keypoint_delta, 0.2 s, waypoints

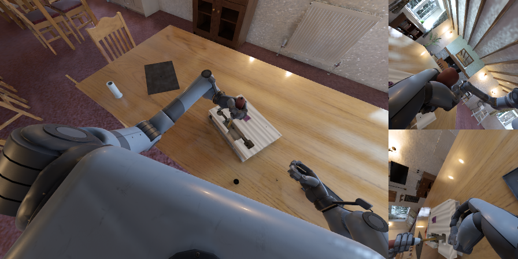R 378 528 122, -75 -1 67, 55 57 62, 0, tips 18 39 107, 24 50 109, 6 43 72, -13 41 64. L 182 437 272, 7 -3 -100, -100 2 -7, 0, tips 38 -58 105, 24 -36 71, 6 -35 71, -12 -31 66. Base. Head 21 62. Camera 647, 0 88 47, 100 0 0

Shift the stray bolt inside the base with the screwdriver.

R501500501498499498498499498t500500500i500500500m500500499r500500500 L506497494500502500500502500t499494497i501492484m500493485r499490489 B500500501
